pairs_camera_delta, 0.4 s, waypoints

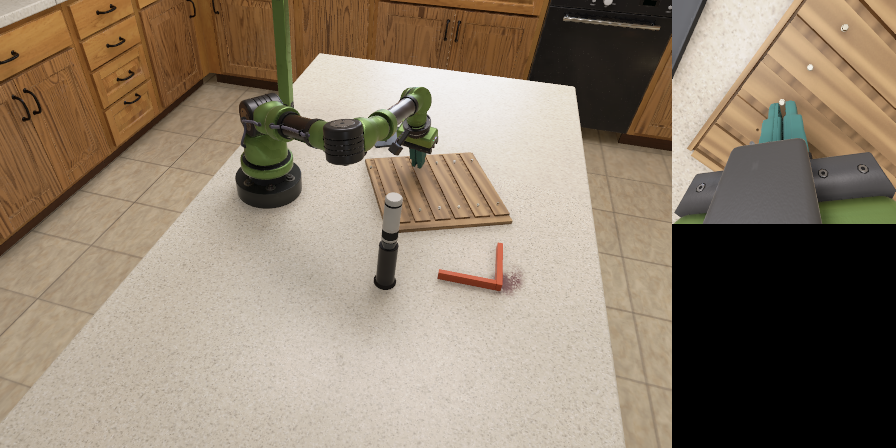R 223 -170 1314, 17 54 82, 84 35 -40, 6. Camera 772, 1 -75 -66

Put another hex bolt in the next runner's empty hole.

position x=-1 y=+3 z=+4 rotation rx=-0.4 ry=-0.1 rz=+0.0 grip=-6
